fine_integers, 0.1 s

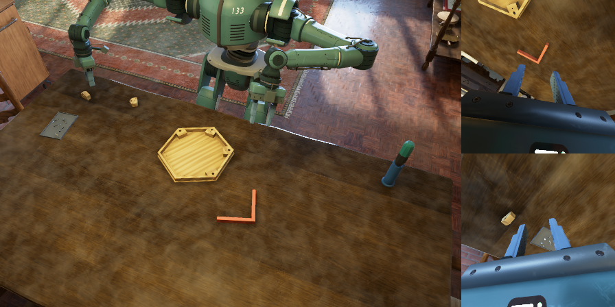R 366 -510 147, 15 0 -99, 57 82 8, 41. L 428 269 261, 49 0 -87, -43 87 -24, 47. Base. Camera 1258 502 1111, -59 -24 -77, -38 92 0
36561,-51001,14713,9018,28618,658,4056,42776,26913,26148,-6679,25563,-1794,4745,0,0,0

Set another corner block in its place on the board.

35935,-53426,13176,13382,27319,664,4056,42980,27482,26489,-6841,25413,-1782,4745,-2,1,0
